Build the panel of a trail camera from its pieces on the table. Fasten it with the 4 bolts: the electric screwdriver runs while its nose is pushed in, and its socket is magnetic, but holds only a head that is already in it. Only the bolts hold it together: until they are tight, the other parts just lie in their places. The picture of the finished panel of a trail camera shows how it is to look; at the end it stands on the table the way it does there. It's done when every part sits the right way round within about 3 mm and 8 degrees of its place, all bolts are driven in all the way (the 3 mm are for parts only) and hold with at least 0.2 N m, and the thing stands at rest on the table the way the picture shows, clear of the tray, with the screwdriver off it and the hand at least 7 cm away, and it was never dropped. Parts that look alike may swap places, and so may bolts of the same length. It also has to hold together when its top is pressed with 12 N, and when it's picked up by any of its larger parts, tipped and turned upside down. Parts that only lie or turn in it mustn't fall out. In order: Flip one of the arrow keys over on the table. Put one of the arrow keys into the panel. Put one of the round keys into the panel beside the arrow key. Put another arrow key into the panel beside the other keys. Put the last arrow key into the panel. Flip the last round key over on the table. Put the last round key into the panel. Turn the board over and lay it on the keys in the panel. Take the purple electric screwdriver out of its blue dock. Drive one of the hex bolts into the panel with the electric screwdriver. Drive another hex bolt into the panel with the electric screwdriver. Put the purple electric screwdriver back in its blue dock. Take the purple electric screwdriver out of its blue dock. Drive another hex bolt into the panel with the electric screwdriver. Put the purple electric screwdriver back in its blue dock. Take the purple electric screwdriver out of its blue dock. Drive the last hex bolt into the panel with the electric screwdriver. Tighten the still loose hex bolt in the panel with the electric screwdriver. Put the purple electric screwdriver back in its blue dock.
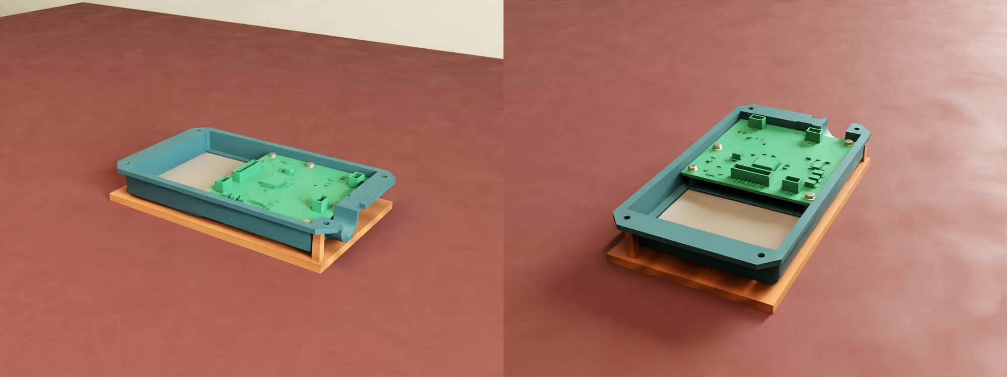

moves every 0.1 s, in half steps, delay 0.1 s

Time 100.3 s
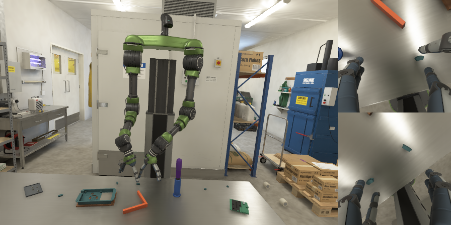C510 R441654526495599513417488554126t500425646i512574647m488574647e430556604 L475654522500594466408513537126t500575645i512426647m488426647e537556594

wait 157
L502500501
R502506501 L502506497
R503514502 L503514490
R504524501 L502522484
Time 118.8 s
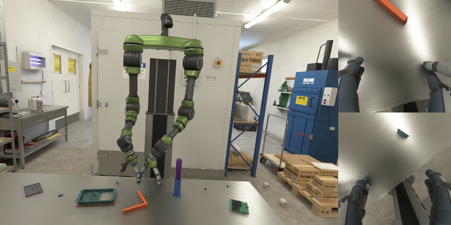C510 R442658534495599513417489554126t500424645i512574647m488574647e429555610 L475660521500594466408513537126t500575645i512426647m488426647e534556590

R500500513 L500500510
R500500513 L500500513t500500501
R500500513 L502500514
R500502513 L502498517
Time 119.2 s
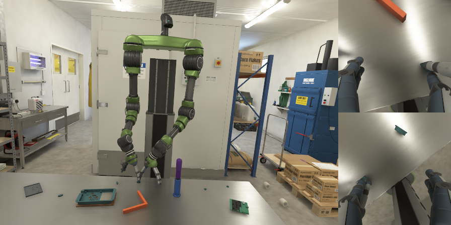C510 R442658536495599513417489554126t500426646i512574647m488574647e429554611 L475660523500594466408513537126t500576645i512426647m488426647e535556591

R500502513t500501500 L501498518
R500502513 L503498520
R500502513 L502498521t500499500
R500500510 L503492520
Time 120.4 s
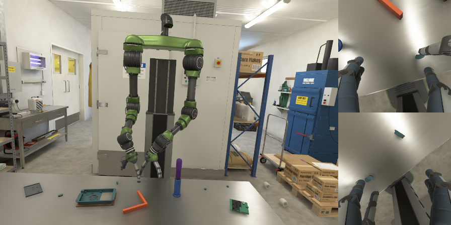C510 R442653534495599513417488554126t500425646i512574647m488574647e429554612 L476653530500594465408513537126t500575646i512426647m488426647e541556599

hold
hold
R500498500
hold
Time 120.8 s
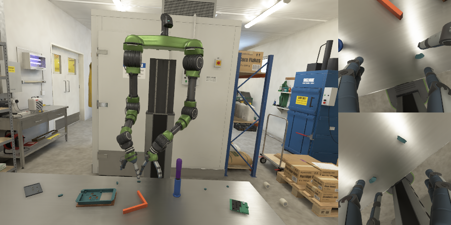C510 R442652531495599513417488554126t500425646i512574647m488574647e429555611 L476653530500594466408513537126t500575646i512426647m488426647e541556599

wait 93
R500498503
R502494501
R500488500498498499500t500502500i500499500m500499500
R498482499498492499500t500508503i500494502m500494502
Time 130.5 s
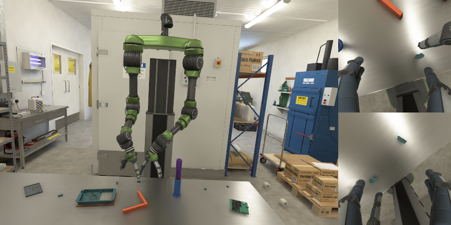C510 R442651531495599513417488554126t500425646i512574647m488574647e429555611 L476653530500594466408513537126t500575646i512426647m488426647e541556599

R492480497498484499500t500517505i500487504m500487504
R484482491497472498500t500528505i500478505m500478505
R476486485495458496500t500526504i500479504m500479504
R467498480495446494500t500522501i500482502m500482502
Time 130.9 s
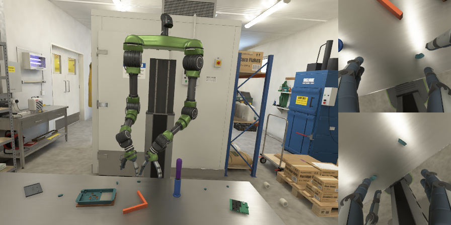C510 R441649530494599511413490548102t500442650i512562650m488562650e430555611 L476653530500594465408513537126t500575646i512426647m488426647e541556599

R462508477495434494500t500513498i500489499m500489499
R459514474494428491500t500510497i500492498m500492498
R459518474494426491500t500506497i500494498m500494498
R459518474494426491500t500527486i500471490m500471490
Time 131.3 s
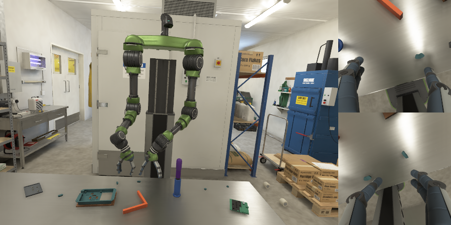C510 R435649527495600506402494516061t500465650i512543651m488543651e431556603 L476653530500594465408513537126t500575646i512426647m488426647e541556599

R461516476493428492500
R464512478495436494500t500500499i500491498m500491498
R470508483496446495500t500490505
R480506487498460496500t500493505i500504503m500504503
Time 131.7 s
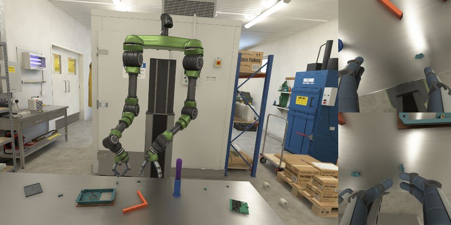C510 R429652522498600501403499476015t500487640i512518643m488518643e429556592 L476653530500594466408513537126t500575646i512426647m488426647e541556599

R486504492498474499500t500497502i500501501m500501501
R492502497498486499500
hold
hold
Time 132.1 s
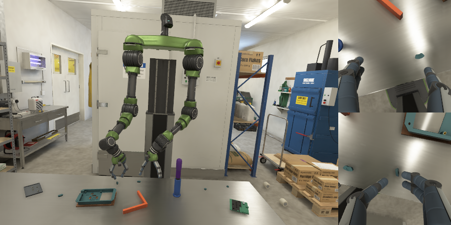C510 R426653520500600500409500459029t500477645i512523647m488523647e428556587 L476653530500594466408513537126t500575646i512426647m488426647e541556599

R500498500
hold
hold
hold
hold
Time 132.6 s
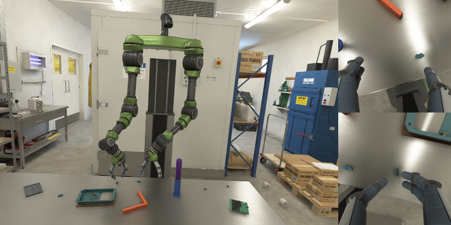C510 R426653520500600500409500458030t500476646i512523647m488523647e428556586 L476653530500594466408513537126t500575646i512426647m488426647e541556599

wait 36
R502500501t500499500i500501500m500501500
R502508501
R503520500t500498500i500502500m500502500
R504532498
R504538498i500501500m500501500
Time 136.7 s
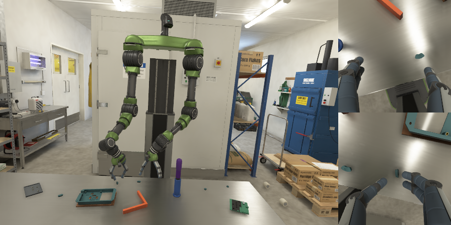C510 R426655520500600500409500458033t500475646i512525647m488524647e428556586 L476653530500594466408513537126t500575646i512426647m488426647e541556599

R504534501
R503526502t500501500i500499500m500499500
R503516502t500505499i500496499m500496499
R505510504t500511497i500492498m500492498
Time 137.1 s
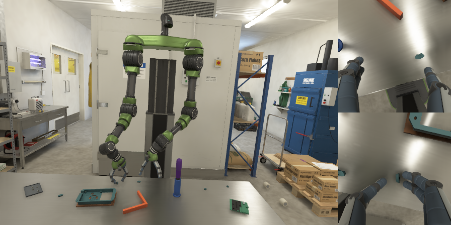C510 R426661519500600500409500458033t500475646i512525647m488525647e427555582 L476653530500594466408513537126t500575646i512426647m488426647e541556599

R505504504t500519493i500485496m500485496
R505500504t500519492i500484495m500484495
R505500504t500515494i500486496m500486496
Rt500488505i500507503m500507503
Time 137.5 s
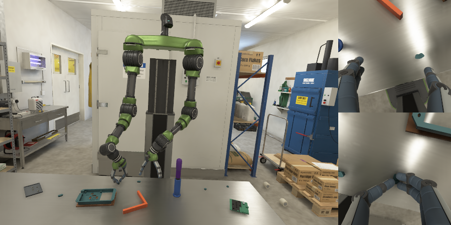C510 R427662520500600500409500458000t500494639i512509642m488509642e427555581 L476653530500594466408513537126t500575646i512426647m488426647e541556600

Rt500483508
Ri500511504m500511504
Rt500495502
R503498502
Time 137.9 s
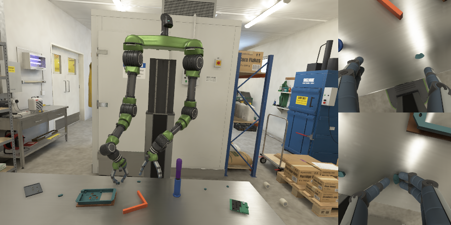C510 R427662520500600500409500458020t500480645i512518646m488518646e427555581 L476653530500594466408513537126t500575646i512426647m488426647e541556599

R502496501t500499500i500502500m500502500
R502494501
R499492502t500497500i500503500m500503500
R497490500t500497500
R496490499t500497500i500503500m500503500
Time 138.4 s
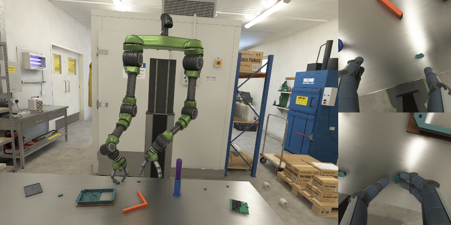C510 R428661520500600500409500458024t500479645i512520646m488520646e427555582 L476653530500594466408513537126t500575646i512426647m488426647e541556599

R496490499
hold
hold
hold
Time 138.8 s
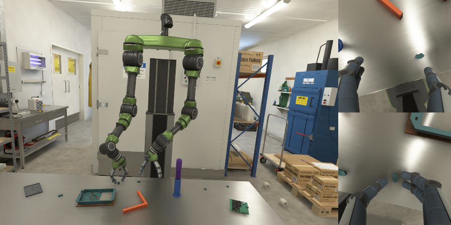C510 R427660520500600499409500458030t500476646i512523646m488523646e427555582 L476653530500594466408513537126t500575646i512426647m488426647e541556599

R500498500
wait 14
Rt500501500i500499500m500499500
R500500503t500507498i500495499m500495499
R500502503t500514495i500490497m500490497
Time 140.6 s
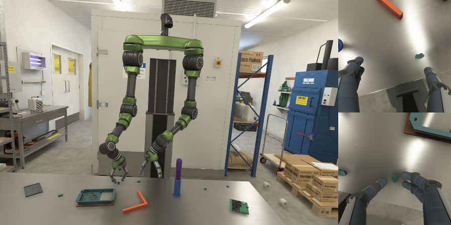C510 R427660519500600500409500458030t500476646i512523646m488523646e427555582 L476653530500594466408513537126t500575646i512426647m488426647e541556599

R500506503t500522490i500483494m500483494
R502508501t500520491i500483494m500483494
R502510501t500515493i500486495m500486495
R502510501t500485508i500509505m500509505
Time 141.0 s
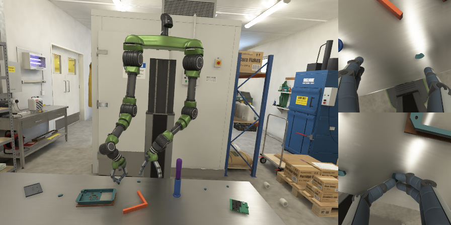C510 R427661520500600500409500458000t500497637i512508642m488508642e427555581 L476653530500594466408513537126t500575646i512426647m488426647e541556599

R502508501
R502506501
Ri500505502m500506502
Rm500502501
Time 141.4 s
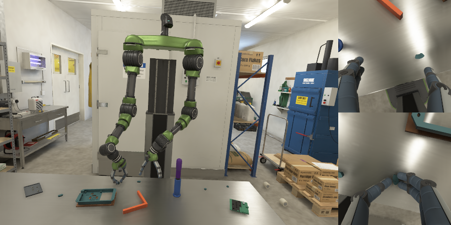C510 R427662520500600500409500458014t500484645i512515646m488515646e426555580 L476653530500594466408513537126t500575646i512426647m488426647e541556599

Ri500501500m500501500
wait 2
Ri500499500m500499500
Rt500504500i500495500m500495500
hold
Rt500504500i500495500m500495500
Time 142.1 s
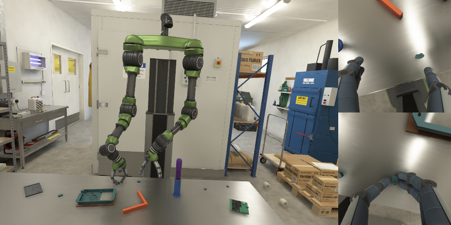C510 R427662519500600500409500458014t500484645i512515647m488515647e426555580 L476653530500594466408513537126t500575646i512426647m488426647e541556599

Rt500504500i500495500m500495500
Rt500504500i500495500m500495500
Rt500499500i500495500m500500499
Rt500501499i500499499m500498499
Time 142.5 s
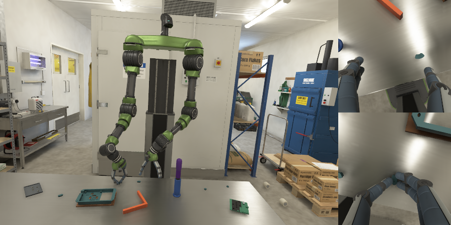C510 R427662519500600499409500458006t500487646i512510647m488511647e426555580 L476653530500594466408513537126t500575646i512426647m488426647e541556599

R500500503t500505498i500497498m500496498
Ri500498498
Rt500504499i500498499
hold
hold
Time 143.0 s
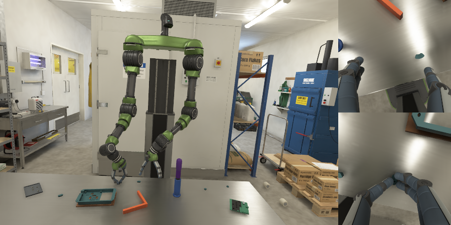C510 R427662520500600499409500458003t500489645i512508646m488510646e426555580 L476653530500594466408513537126t500575646i512426647m488426647e541556599

hold
R500496503
R500488503
R500478503
R500466503i500499500
R500466503i500499500m500499500
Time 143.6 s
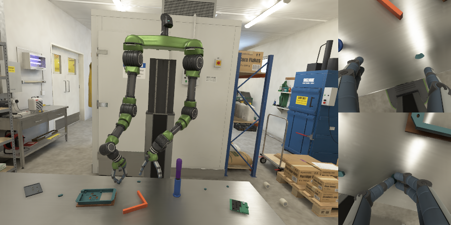C510 R427661520500600500409500458000t500491644i512508646m488508645e427555581 L476653530500594466408513537126t500575646i512426647m488426647e541556599

R502498501t500501500i500499500
Ri500499500m500499500
Ri500499500
R500504500t500501500i500499500m500499500
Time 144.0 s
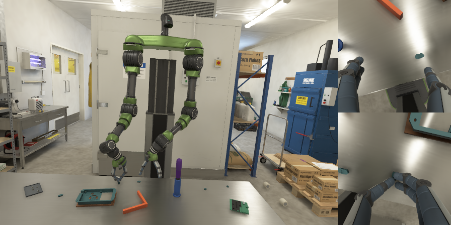C510 R427659520500600500409500458000t500491644i512507646m488507645e427556583 L476653530500594465408513537126t500575646i512426647m488426647e541556600

Ri500499500m500499500
hold
R500494503
R502490501t500499501i500502501m500502501
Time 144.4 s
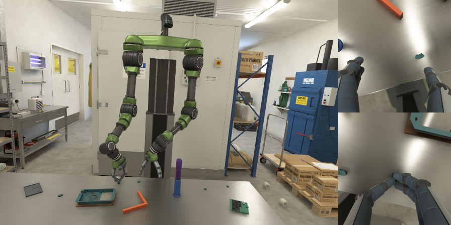C510 R427660520500600500409500458000t500492644i512506646m488506645e427555582 L476653530500594466408513537126t500575646i512426647m488426647e541556599

R502480501t500490501i500511501m500511501
R500472503t500490501
R500470503t500491501i500510501m500509501
R499474504t500491500i500510500m500510500
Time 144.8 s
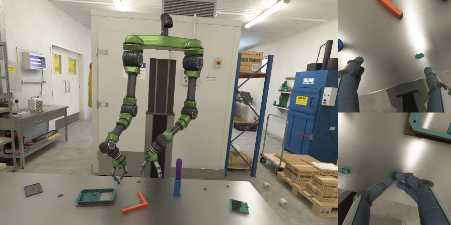C510 R427657520500600499409500458011t500485645i512513646m488513646e427556584 L476653530500594466408513537126t500575646i512426647m488426647e541556599

R500482503t500493500
Rm500505500
hold
hold
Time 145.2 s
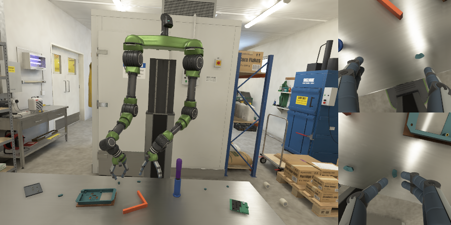C510 R427654520500600500409500458028t500477645i512522646m488522646e428556586 L476653530500594465408513537126t500575646i512426647m488426647e541556599

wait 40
Rt500501500i500499500m500499500
R500504503500502500500t500504499i500497499m500497499
R500512503500504500500t500509497i500493498m500493498
R500524503500508500500t500517494i500487496m500487496
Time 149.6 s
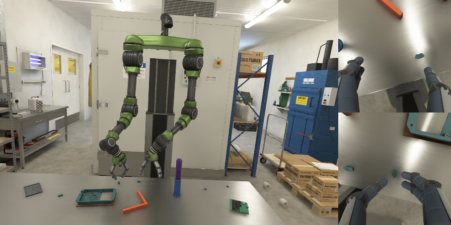C510 R427654520500600500409500458028t500477645i512522646m488522646e428556586 L476653530500594466408513537126t500575646i512426647m488426647e541556599

R500536503500510500500t500521490i500483494m500483494
R500538503500510500500t500519491i500484494m500484494
R500534503t500512495i500488496m500488496
R500524503500504500500t500484509i500511506m500511506
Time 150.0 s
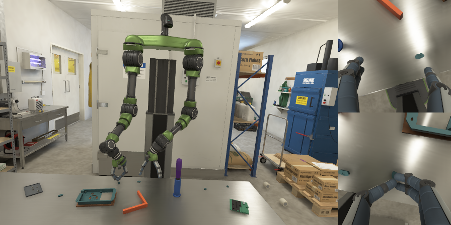C510 R427659520500600500407500463000t500498637i512506641m488506641e427556584 L476653530500594466408513537126t500575646i512426647m488426647e541556599

R502514501
hold
hold
Ri500502500m500502500
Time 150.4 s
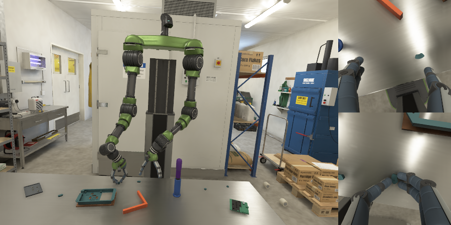C510 R427662520500600500407500464014t500484645i512515646m488515646e427555582 L476653530500594466408513537126t500575646i512426647m488426647e541556599

R502500501
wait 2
Rt500505500i500495500m500495500
hold
Rt500505500i500495500m500495500
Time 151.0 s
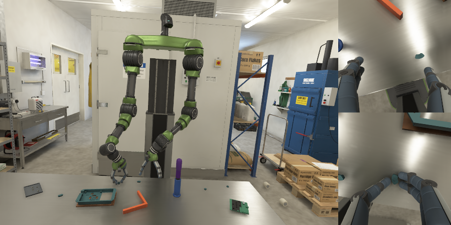C510 R427662520500600500407500464014t500484646i512515647m488515647e427555581 L476653530500594466408513537126t500575646i512426647m488426647e541556599

Rt500505500i500495500m500495500
Rt500505500i500495500m500495500
Rt500500499i500498500m500499500
Rt500503499i500498499m500498499
Rt500504498i500497498m500497498
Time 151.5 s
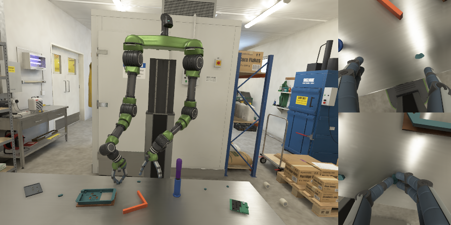C510 R427662520500600500407500464006t500488646i512511647m488511647e427555582 L476653530500594466408513537126t500575646i512426647m488426647e541556599

Rt500505498
Ri500497499m500497499
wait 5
R500498503
R500492503
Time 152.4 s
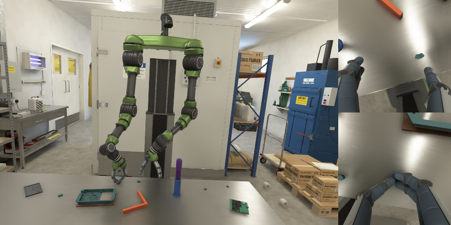C510 R427662520500600500407500464000t500493644i512509646m488509646e427555582 L476653530500594466408513537126t500575646i512426647m488426647e541556599

R502482504
R502472501
R502468501
R502470501
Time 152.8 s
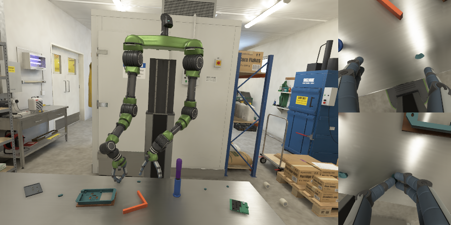C510 R427659520500600500407500464000t500492644i512508646m488508646e427556584 L476653530500594466408513537126t500575646i512426647m488426647e541556599

R503480502
hold
hold
hold
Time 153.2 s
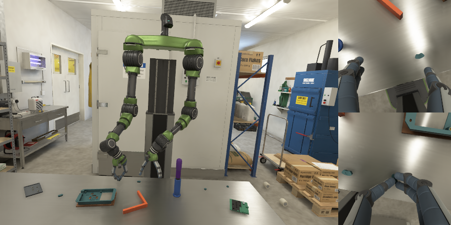C510 R427656520500600500407500464000t500492644i512508646m488508646e428556586 L476653530500594466408513537126t500575646i512426647m488426647e541556600

R499498502
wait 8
R502498501
R500496497 L502496501
R497492490500502500500 L500492503
R491484478500504500500 L500478503
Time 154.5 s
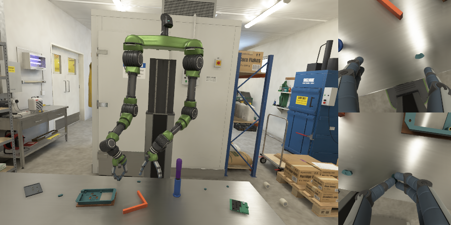C510 R427656520500600500407500464000t500492644i512508646m488508646e428556586 L476653530500594466408513537126t500575646i512426647m488426647e541556600

R484474465501506498500 L500464503
R474464448500508497500 L502442501
R466454432501510496500 L502424501
R458446419501512496500 L502414501
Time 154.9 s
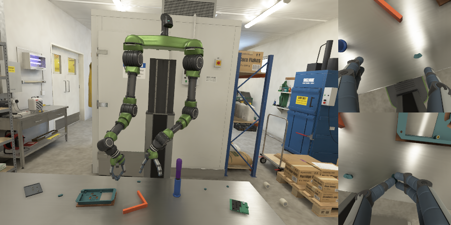C510 R425653515501600500406501467000t500492644i512508646m488508646e427555582 L476648530500594465408513537126t500575646i512426647m488426647e543556601

R456440412501512496500 L502412501
R454438408501514496500 L502426501
R453434405501514496500 L502444501
R454434408502514497500 L500466503
